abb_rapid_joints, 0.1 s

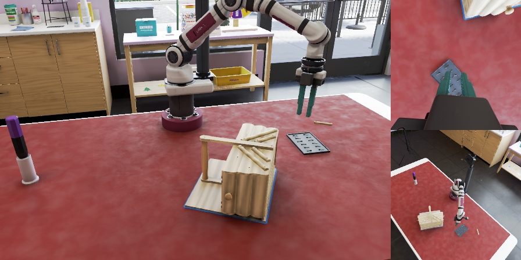R joints -49 43 73 -25 78 75, 329 357 154, 2 -5 -100, -73 -68 2, 19. Camera 1202 -152 570, -88 15 -45, 18 98 -2
MoveAbsJ [-48.6,42.9,72.6,-25.3,78.2,75.0], vmax, fine, tool0;
g_MoveTo 19.1;

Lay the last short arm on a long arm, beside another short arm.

MoveAbsJ [-53.7,43.9,72.8,-24.3,75.4,64.7], vmax, fine, tool0;
